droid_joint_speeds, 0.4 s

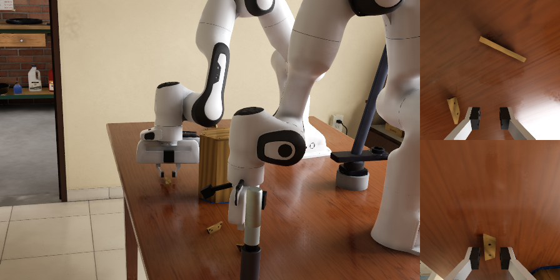R joints 12 33 10 127 4 17 -66, 569 -142 24, 2 13 -99, -99 13 0, 26. L joints -2 16 10 153 -14 11 -8, 458 282 48, 0 0 -100, -49 -87 0, 26. Camera 859 1435 626, -25 -92 -29, -97 25 3

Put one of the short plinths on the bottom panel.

[-0.01, 0.04, 0.00, -0.02, -0.01, -0.02, -0.02, 0.67, 0.00, 0.00, 0.00, 0.00, 0.00, 0.00, 0.00, 0.68]
